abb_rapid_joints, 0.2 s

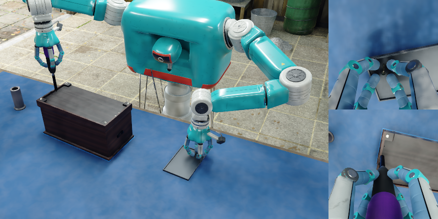R joints 94 78 -70 107 109 -96 -2, 436 -312 262, 1 1 -100, 60 80 1, 22, tips 0 -18 122, 18 0 122, 0 18 122, -17 0 122. L joints 64 63 -73 119 -104 79 99, 390 249 15, 0 0 -100, 88 48 0, 20, tips 0 17 123, 17 0 123, 0 -17 123, -16 0 123. Torso joints 366. Base. Camera 1286 547 837, -75 -36 -56, -43 90 0
T_ROB_R: MoveAbsJ [94.5,78.3,-70.0,106.8,108.6,-96.0,-2.0], vmax, fine, tool0;
T_ROB_R: g_MoveTo 22.2;
T_ROB_R: Set_thumb [0.0,-17.8,121.6];
T_ROB_R: Set_index [17.7,0.0,122.2];
T_ROB_R: Set_middle [0.0,17.8,122.4];
T_ROB_R: Set_ring [-17.4,0.0,122.1];
T_ROB_L: MoveAbsJ [64.0,63.3,-72.9,119.0,-103.9,79.4,98.5], vmax, fine, tool0;
T_ROB_L: g_MoveTo 19.9;
T_ROB_L: Set_thumb [0.0,16.6,123.2];
T_ROB_L: Set_index [16.5,0.0,123.2];
T_ROB_L: Set_middle [0.0,-16.7,122.9];
T_ROB_L: Set_ring [-16.5,0.0,122.9];
Set_torso [365.6];
Set_base [0.0,0.0,0.0];

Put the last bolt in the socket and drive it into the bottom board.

T_ROB_R: MoveAbsJ [93.6,78.4,-70.3,107.3,108.1,-95.3,-2.0], vmax, fine, tool0;
T_ROB_R: g_MoveTo 7.5;
T_ROB_R: Set_thumb [-1.0,5.2,106.7];
T_ROB_R: Set_index [-13.3,-3.0,100.3];
T_ROB_R: Set_middle [-4.0,-16.1,97.4];
T_ROB_R: Set_ring [16.6,-2.0,96.3];
T_ROB_L: MoveAbsJ [64.1,63.1,-73.0,118.9,-103.9,79.4,98.6], vmax, fine, tool0;
T_ROB_L: g_MoveTo 20.1;
T_ROB_L: Set_thumb [0.0,16.5,122.6];
T_ROB_L: Set_index [17.0,0.0,123.1];
T_ROB_L: Set_middle [0.0,-17.0,123.0];
T_ROB_L: Set_ring [-17.1,0.0,123.0];
Set_base [0.1,0.0,0.0];
